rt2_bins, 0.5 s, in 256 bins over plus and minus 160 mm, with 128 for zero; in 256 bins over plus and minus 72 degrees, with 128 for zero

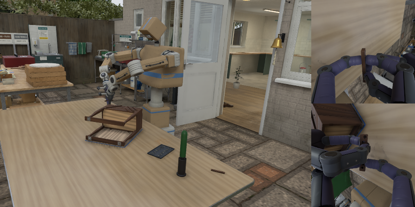R 383 -60 142, 0 71 -70, 0 -70 -71, 6, tips 0 -12 130, 0 11 130. L 409 -69 134, 0 -71 -71, 0 -71 71, 0, tips 0 10 129, 0 -7 129. Base. Camera 880 1717 654, -43 -86 -28, -90 44 4

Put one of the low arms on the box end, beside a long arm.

0 128 128 128 128 128 128 225 128 120 130 128 138 132 128 128 128 128 128 128 255 128 128 128 128 128 128 128 128 128
